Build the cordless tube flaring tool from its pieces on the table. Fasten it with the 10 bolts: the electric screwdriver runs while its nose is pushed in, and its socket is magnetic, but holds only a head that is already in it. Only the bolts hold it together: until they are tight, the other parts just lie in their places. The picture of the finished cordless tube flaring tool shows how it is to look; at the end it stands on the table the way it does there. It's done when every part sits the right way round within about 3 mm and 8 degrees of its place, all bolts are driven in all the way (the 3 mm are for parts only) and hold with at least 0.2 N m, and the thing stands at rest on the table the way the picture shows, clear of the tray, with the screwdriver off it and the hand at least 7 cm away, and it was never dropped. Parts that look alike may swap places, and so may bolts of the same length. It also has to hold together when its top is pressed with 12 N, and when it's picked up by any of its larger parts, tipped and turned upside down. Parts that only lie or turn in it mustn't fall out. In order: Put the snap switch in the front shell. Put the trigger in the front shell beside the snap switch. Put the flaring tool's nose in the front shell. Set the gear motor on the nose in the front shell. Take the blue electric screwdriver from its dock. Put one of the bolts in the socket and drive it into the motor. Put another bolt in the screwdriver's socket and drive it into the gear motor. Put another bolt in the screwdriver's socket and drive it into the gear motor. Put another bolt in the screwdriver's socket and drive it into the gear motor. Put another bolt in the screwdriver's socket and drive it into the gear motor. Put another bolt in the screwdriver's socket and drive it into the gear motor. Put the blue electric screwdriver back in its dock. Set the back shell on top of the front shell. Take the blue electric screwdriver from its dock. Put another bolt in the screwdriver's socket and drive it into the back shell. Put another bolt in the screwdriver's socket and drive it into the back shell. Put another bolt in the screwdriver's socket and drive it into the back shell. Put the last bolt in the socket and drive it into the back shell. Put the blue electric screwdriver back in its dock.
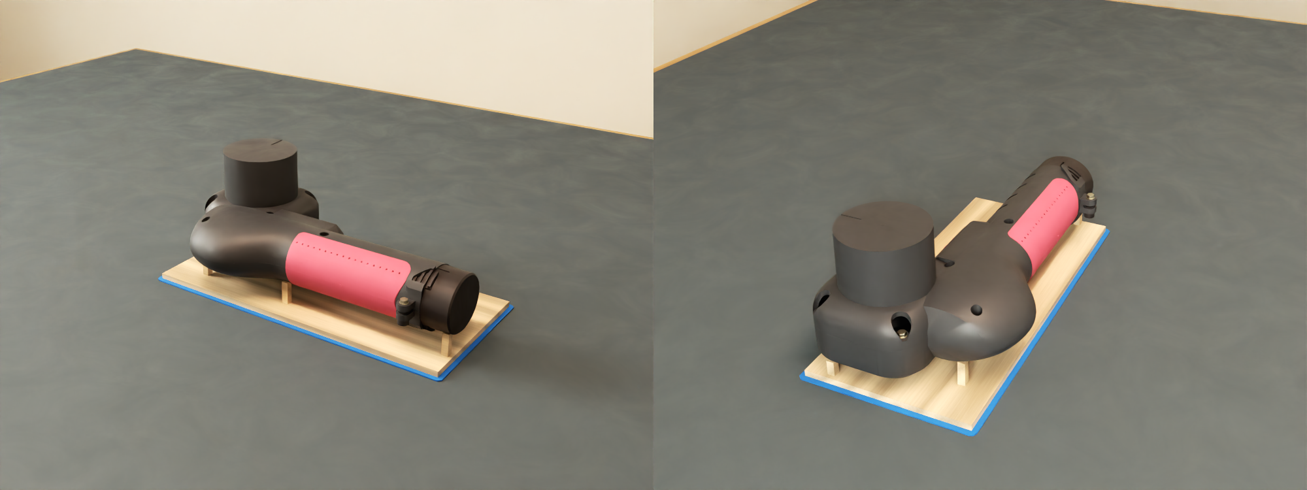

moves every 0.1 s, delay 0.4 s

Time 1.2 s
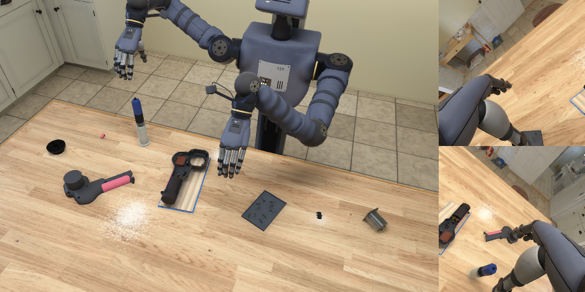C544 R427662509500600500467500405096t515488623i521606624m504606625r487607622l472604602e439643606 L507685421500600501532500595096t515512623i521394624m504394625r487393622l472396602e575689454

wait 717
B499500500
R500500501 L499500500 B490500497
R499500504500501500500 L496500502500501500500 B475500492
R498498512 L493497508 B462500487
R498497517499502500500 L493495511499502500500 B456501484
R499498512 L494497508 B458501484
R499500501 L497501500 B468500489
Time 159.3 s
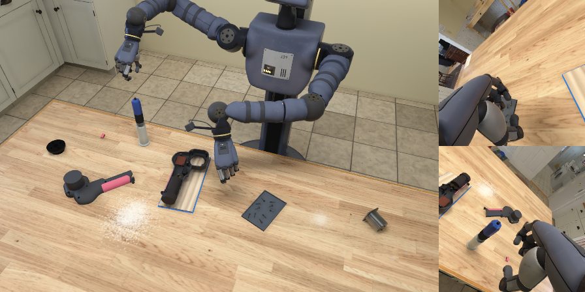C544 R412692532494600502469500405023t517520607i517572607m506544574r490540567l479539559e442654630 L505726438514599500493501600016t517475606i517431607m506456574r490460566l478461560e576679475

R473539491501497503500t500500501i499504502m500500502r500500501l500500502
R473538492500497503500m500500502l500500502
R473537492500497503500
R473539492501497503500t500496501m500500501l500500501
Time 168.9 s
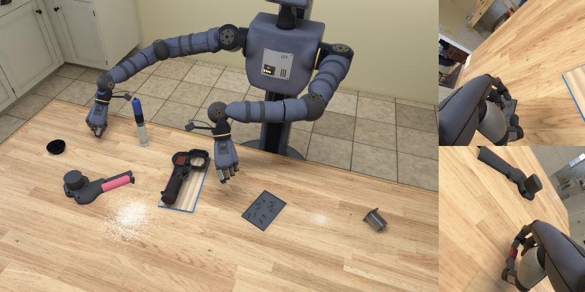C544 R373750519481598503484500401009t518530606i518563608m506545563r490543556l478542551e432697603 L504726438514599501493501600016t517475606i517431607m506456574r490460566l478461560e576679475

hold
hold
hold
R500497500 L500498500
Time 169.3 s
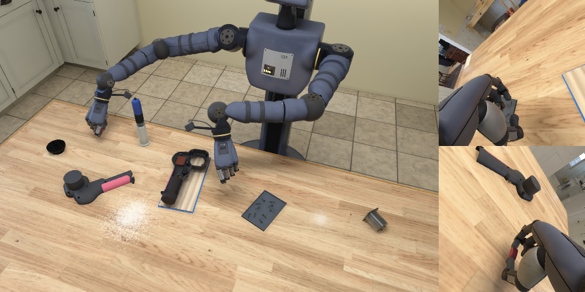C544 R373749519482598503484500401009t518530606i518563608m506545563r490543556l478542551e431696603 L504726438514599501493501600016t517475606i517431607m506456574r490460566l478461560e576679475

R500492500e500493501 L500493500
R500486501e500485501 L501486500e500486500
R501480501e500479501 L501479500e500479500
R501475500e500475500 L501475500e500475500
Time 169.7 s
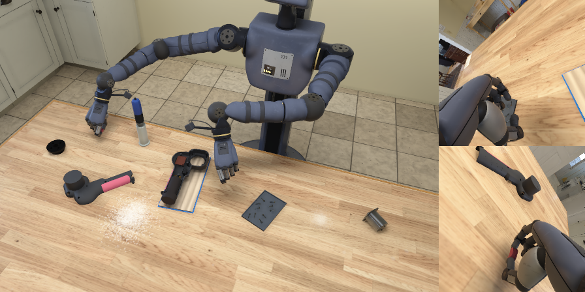C544 R373748519482598503484500401009t517530606i518563608m506545563r490543556l478542551e431696603 L504725438514599501493501600016t517475606i517431607m506456574r490460566l478461560e576679475

R500471500e500471500 L500472500e500471500
R500468500e501468500 L500469500e500468500
R501467500e502467499 L500466500e500467500
R500466500e502466499 L501466500e500466500
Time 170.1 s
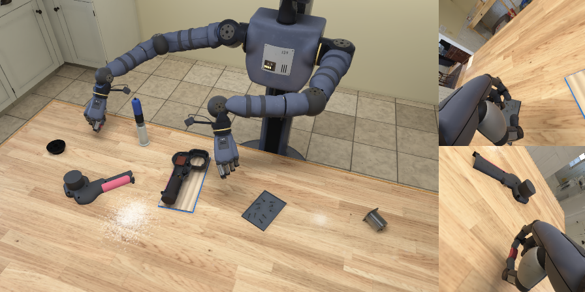C544 R373741519482598503484500401009t517530606i518563608m506545563r490543556l478542551e431691603 L504718438514599501492501600016t517475606i517431607m506456574r490460566l478461560e576673475

R500467500e503466498 L501467501e500467500
R501470500e504469498 L500470500e500470500
R501474500e505473498 L500474500e500474500
R500478500e505477497 L500478500e500478500
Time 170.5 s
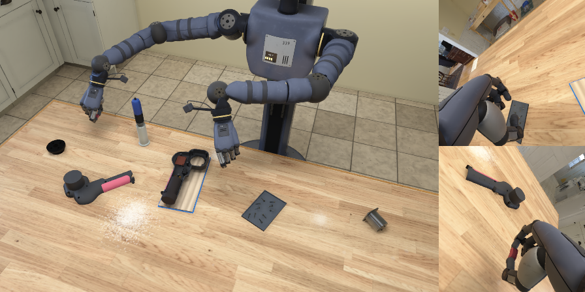C544 R373725519482598504484500401009t517530606i518563608m506545563r490543556l478542551e430673604 L504702438514599500493501600016t517475606i517431607m506456574r490460566l478461560e576656475

R500484500e505483497 L500484500
R501491500e505490497 L500491500
Re505496498 Le500498500
hold
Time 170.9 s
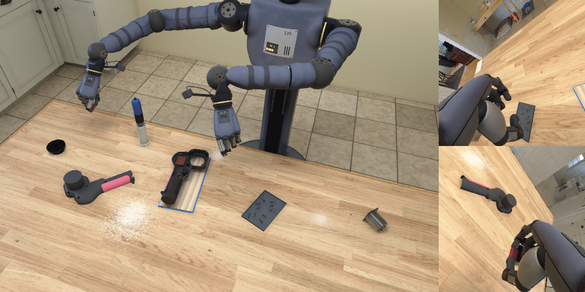C544 R373713519482598503484500401009t517530606i518563608m506545563r490543556l478542551e430661604 L504690439514599500493501600016t517475606i517431607m506456574r490460566l478461560e576644476

hold
hold
hold
Rt499502499
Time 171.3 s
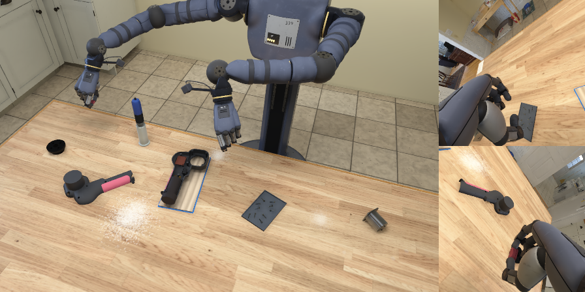C544 R373711519482598503484500401009t517530606i518563608m506545563r490543556l478542551e431659603 L504688439514599501493500600016t517475606i517431607m506456574r490460566l478461560e576641475

L501499500
hold
hold
hold
hold
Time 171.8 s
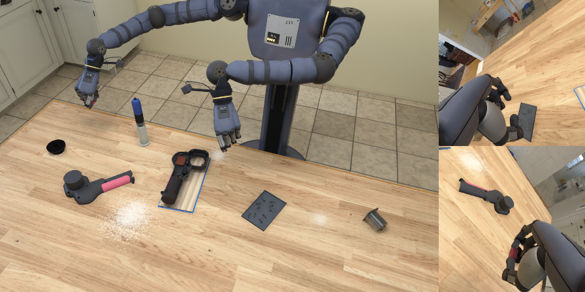C544 R373711519482598503484500401009t517530607i518563608m506545563r490543556l478542551e431659603 L504688439514599501493501600016t517475606i517431607m506456574r490460566l478461560e576641475

hold
hold
hold
hold
Rt500503498
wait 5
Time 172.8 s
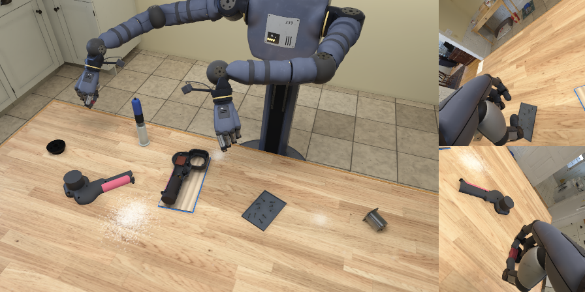C544 R373711519482598503484500401009t517530607i518563608m506545563r490543556l478542551e431659603 L504688438514599501493501600016t517475606i517431607m506456574r490460566l478461560e576641475

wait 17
R500499500
R500494500
R501486500
R503477499
R505471496
R516471489500501499500
R530474482
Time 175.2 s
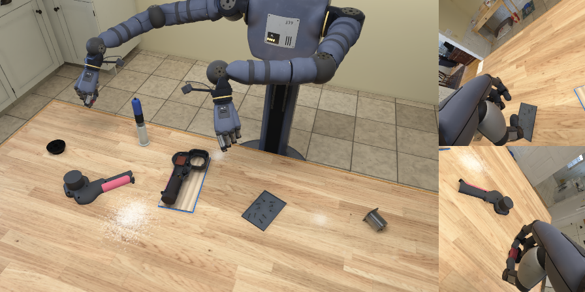C544 R373708519482598503484500401009t517530606i518563608m506545563r490543556l478542551e431658604 L504688438514599501493501600016t517475606i517431607m506456574r490460566l478461560e576641475

R537483477500500498500
R539494474500500498500
R541501473500501497500
R543503473499501497500
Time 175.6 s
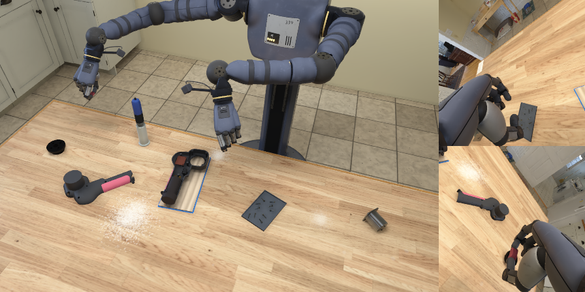C544 R380696514482598503483500402009t517530606i518563608m506545563r490543556l478542551e430655604 L504688438514599500493501600016t517475606i517431607m506456574r490460566l478461560e576641475

R543504475499500497500
R542503476
R543505476500500498500
R543508475499501497500
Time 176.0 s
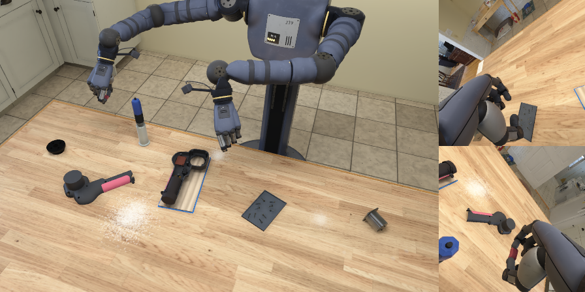C544 R398696502486599503482500402009t517530606i518563608m506545563r490543556l478542551e430658600 L504688438514599501493501600016t517475606i517431607m506456574r490460566l478461560e576641475

R542510475499501497500
R541511475e504514477
R542513474500500498500
R543513474500500497500
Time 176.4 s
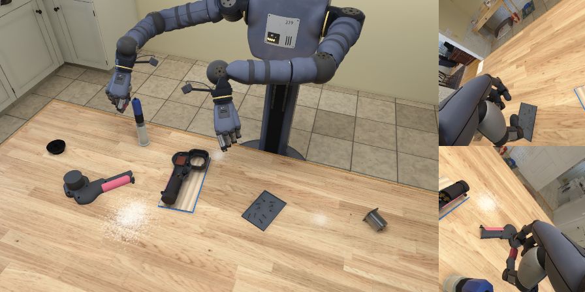C544 R417698492490599502481500402009t517530606i518563608m506545563r490543556l478542551e431664593 L504688438514599500493501600016t517475606i517431607m506456574r490460566l478461560e576641475

R543514475499500497500
R543516477499501498500
R542518478499501498500
R541519477
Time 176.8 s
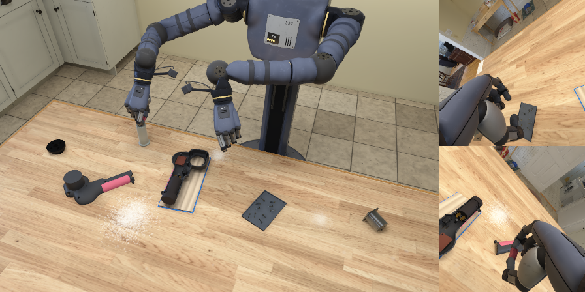C544 R434703482493600502481501402009t517530606i518563608m506545563r490543556l478542551e433669585 L504688438514599500493501600016t517475606i517431607m506456574r490460566l478461560e576642475

R540519477500500498500
R540519477500500498500
R536525479499500498500
R530533482
